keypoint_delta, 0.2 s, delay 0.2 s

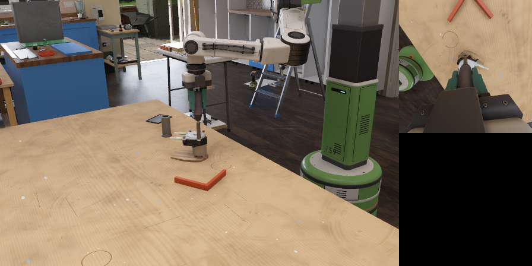R -23 424 1385, 0 100 -1, -94 -1 -34, 32. Base. Camera 645, -1 36 93, 100 4 0

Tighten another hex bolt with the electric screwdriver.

R500509500470500489530501511
